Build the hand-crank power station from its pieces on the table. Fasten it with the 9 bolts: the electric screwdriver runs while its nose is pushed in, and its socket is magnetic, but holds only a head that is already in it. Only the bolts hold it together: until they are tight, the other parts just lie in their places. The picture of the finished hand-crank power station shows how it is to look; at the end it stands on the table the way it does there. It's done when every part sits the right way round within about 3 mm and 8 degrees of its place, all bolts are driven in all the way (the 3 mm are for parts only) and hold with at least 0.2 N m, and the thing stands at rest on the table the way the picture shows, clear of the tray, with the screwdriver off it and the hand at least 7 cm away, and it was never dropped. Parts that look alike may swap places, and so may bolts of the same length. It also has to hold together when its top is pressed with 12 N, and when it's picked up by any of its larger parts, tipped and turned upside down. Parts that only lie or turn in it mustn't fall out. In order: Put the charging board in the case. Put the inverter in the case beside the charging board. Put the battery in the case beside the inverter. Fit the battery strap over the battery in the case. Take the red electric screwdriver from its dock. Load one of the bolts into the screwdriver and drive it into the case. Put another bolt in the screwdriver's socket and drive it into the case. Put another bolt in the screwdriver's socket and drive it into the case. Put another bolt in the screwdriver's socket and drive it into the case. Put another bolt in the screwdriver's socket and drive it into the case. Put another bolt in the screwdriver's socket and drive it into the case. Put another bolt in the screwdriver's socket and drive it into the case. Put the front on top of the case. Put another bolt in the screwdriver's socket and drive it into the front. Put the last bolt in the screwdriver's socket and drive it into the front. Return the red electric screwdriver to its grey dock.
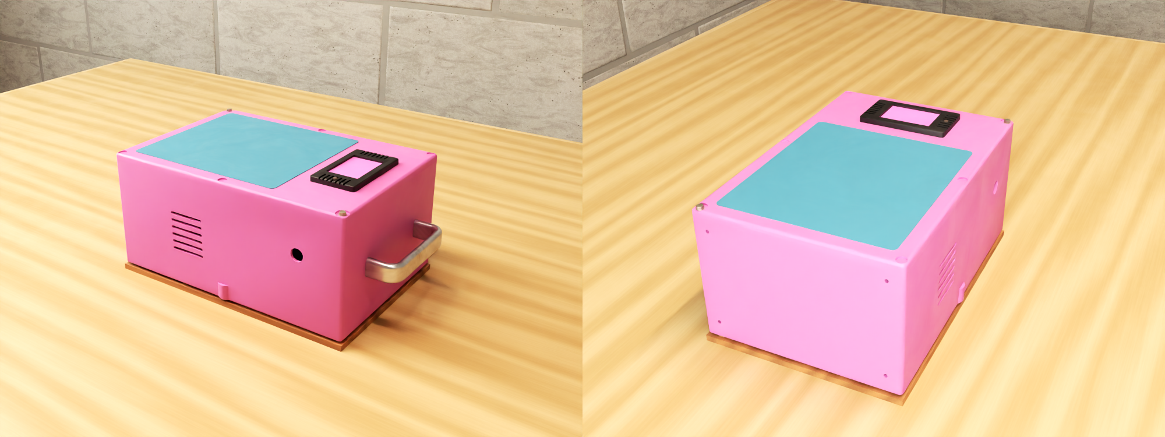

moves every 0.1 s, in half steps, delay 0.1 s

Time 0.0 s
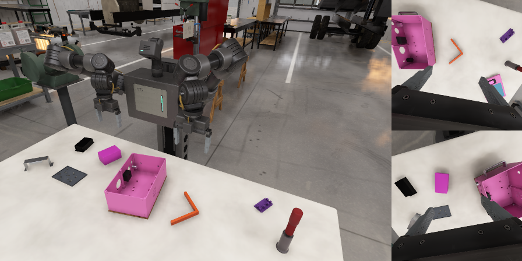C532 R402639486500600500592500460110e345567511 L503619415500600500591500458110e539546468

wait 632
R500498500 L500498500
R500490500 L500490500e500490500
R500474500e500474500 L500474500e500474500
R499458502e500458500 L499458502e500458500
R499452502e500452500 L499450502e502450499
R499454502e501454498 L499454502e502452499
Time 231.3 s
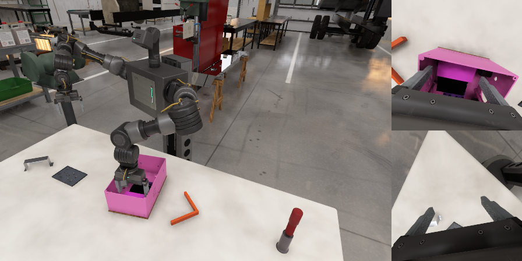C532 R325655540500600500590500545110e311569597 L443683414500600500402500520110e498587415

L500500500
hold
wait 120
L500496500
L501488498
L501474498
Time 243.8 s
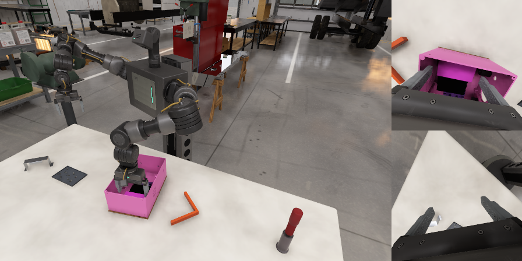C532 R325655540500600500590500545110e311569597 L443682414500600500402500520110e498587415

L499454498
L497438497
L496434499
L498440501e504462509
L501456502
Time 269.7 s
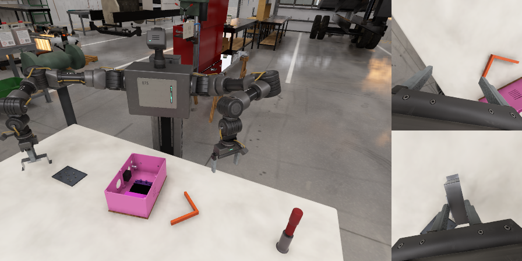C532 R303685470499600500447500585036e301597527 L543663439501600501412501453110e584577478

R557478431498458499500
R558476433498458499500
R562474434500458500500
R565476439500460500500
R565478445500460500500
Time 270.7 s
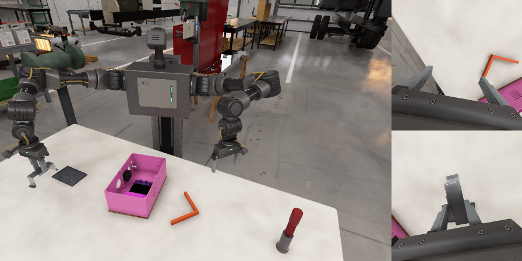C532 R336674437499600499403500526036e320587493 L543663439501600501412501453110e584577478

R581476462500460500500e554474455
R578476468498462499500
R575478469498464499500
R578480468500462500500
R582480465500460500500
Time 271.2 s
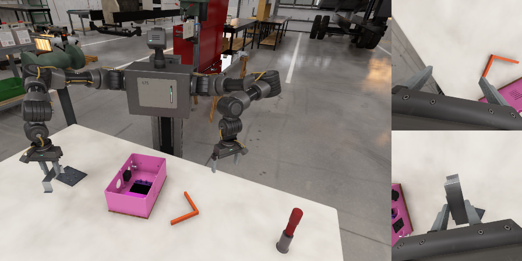C532 R356668426499600498400499491036e334582481 L543663439501600501412501453110e584577478

R588480466500460500500
R593482472500460500500
R591480480500462500500
R589478485500462500500
R587480487500462500500
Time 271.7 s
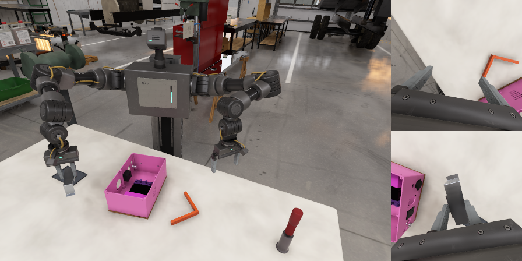C532 R379664418499600499410499456036e352578471 L543663439501600501412501453110e584577478

R587482485500462500500
R583484486500464500500e571482483
R581486492500464500500
R586484497498464499500
R593480501498464499500
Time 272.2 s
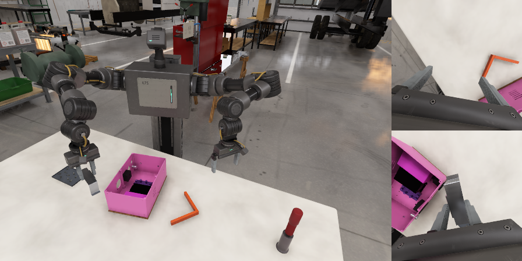C532 R401659415499600499430499429036e370574466 L543663439501600501412501453110e584577478

R596478504500464500500
R596476506500464500500
R591476509500462500500
R588478512500462500500
R580486510500466500500
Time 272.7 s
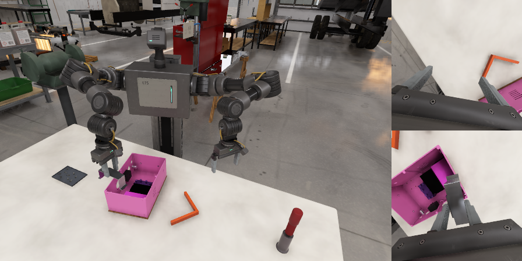C532 R426654416500600499457499410036e389570465 L543663439501600501412501453110e584577478

R570498509500472500500
R552518506500478500500
R536538504500484500500
R516558500
R504574499
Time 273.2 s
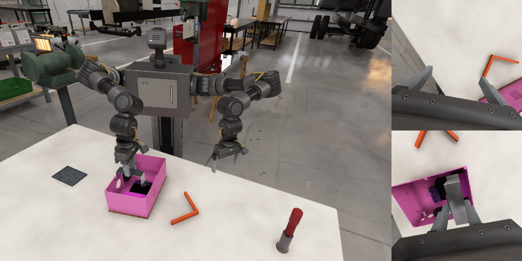C532 R443656418500600499480499402036e403571465 L543663439501600501412501453110e584577478

R500576500
R500566500
R502546501498498499500
R502528501
R499512502
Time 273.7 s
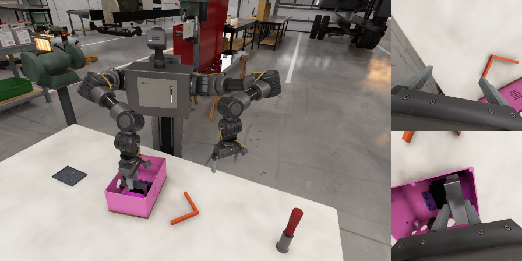C532 R444673418500600498481498402036e403583462 L543663439501600501412501453110e584577478

R499506502
hold
R500502500
R500502500
hold
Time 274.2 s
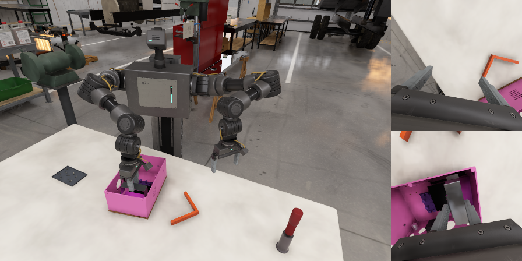C532 R444675418500600498482498402036e403584461 L543663439501600501412501453110e584577478

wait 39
R499500502
R499502502502500501500
R499506502502502499500
R501510504502502499500
R499510504502500499500
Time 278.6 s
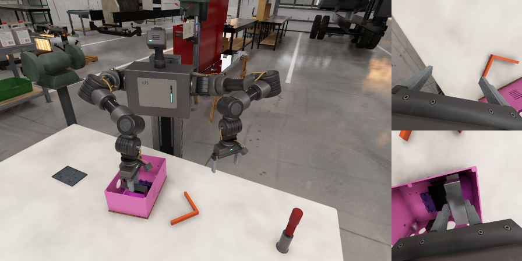C532 R444676418500600499481499402036e403585461 L543663439501600501412501453110e584577478

R499510502
R499510502
R499510502
R501512502
R501514502
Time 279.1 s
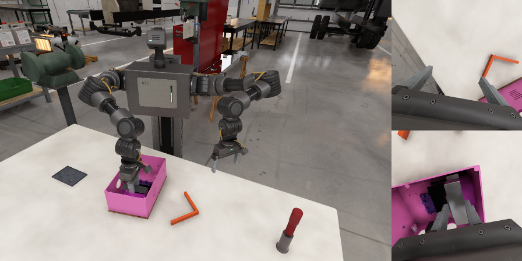C532 R444679419501600500481500402036e403587461 L543663439501600501412501453110e584577478

R501520502
R500524500
R500524500
R501520498
R501514498
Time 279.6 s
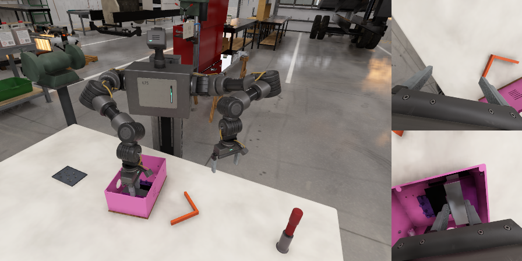C532 R444685419501600500481500402036e403591460 L543663439501600501412501453110e584577478

R501512498
R501510498
R500508500
R498506499
R498504499
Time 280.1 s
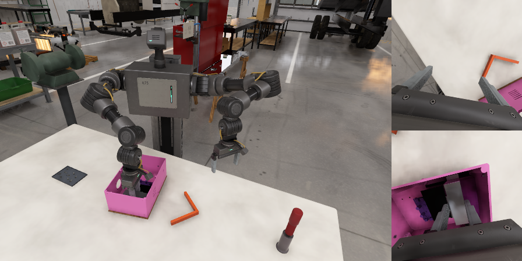C532 R444688418501600500481500402036e404593460 L543663439501600501412501453110e584577478

R498504499
R500504500
R500504500
R499504502
R499504502
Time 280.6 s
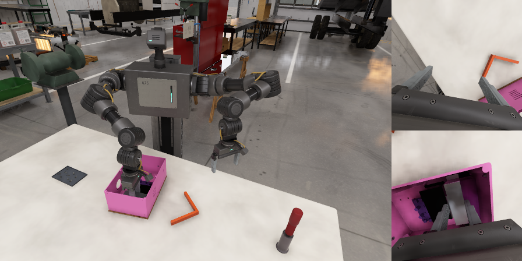C532 R444690418501600500481500402036e404594460 L543663439501600501412501453110e584577478

R500502500
hold
hold
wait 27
R500500500500500500514
R500502500500500500508
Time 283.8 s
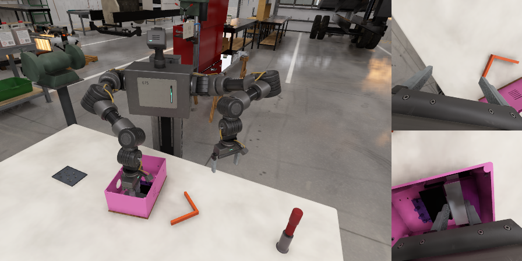C532 R444690418501600500481500402036e404594460 L543663439501600501412501453110e584577478

hold
hold
hold
hold
hold
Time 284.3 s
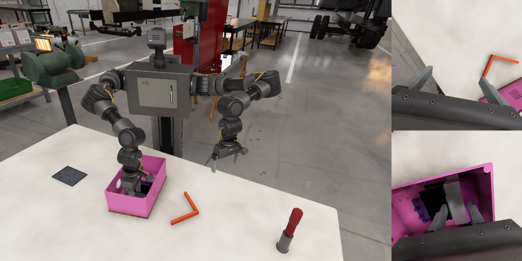C532 R444690418500600500481500402044e404594460 L543663439501600501412501453110e584577478

hold
R498502499
R498498499
R498496499
R498490499
R500486500
R502480501
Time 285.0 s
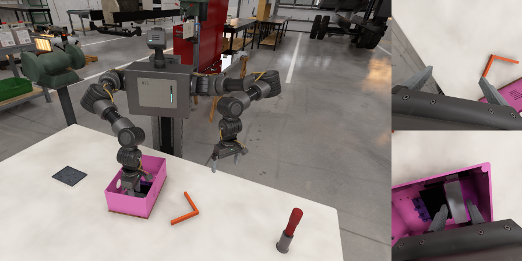C532 R444689418501600500481500402044e404594460 L543663439501600501412501453110e584577478

R502474501
R502468501
R502462501
R500466500
R500476500
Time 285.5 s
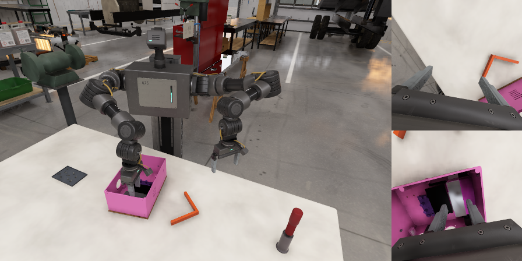C532 R444681418501600500481500402044e404589460 L543663439501600501412501453110e584577478

R498488499
hold
hold
hold
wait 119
R500496500
